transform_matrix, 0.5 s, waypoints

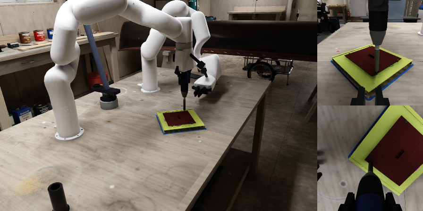R 425 92 192, 0 1 -100, -16 -99 -1, 36. L 441 229 80, 1 -98 -18, -100 -1 0, 12. Camera 950 -951 555, -50 77 -39, 85 53 -4
right matrix: 0.987 -0.161 0.003 0.425 -0.161 -0.987 0.006 0.092 0.002 -0.007 -1.000 0.192; gripper: 0.036
left matrix: 0.004 -1.000 0.007 0.441 -0.175 -0.007 -0.985 0.229 0.985 0.003 -0.175 0.080; gripper: 0.012

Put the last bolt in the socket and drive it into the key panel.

right matrix: 0.987 -0.162 0.003 0.426 -0.162 -0.987 0.008 0.092 0.002 -0.008 -1.000 0.191; gripper: 0.020
